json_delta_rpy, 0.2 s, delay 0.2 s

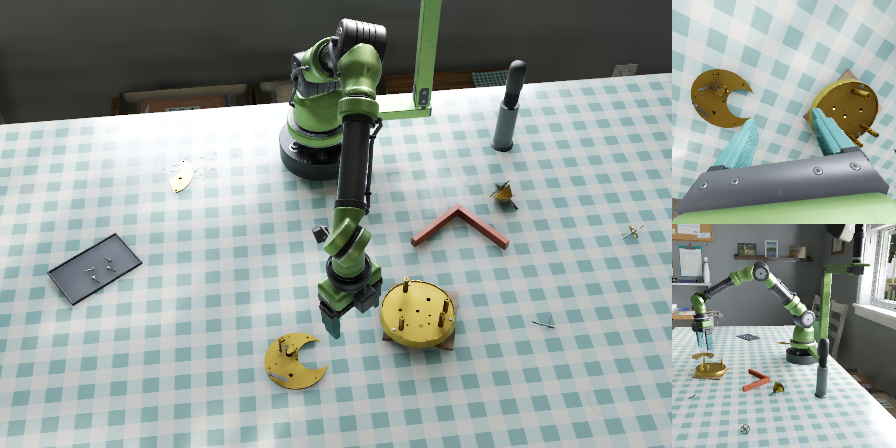R 474 9 846, -9 6 -99, -56 82 10, 76. Camera 1229 -98 1974, -64 7 -76, 11 99 0

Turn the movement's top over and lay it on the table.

{"arm": {"position": {"x": 10.8, "y": -39.5, "z": -7.8}, "rotation": {"roll": -1.3, "pitch": -1.2, "yaw": -7.2}}}
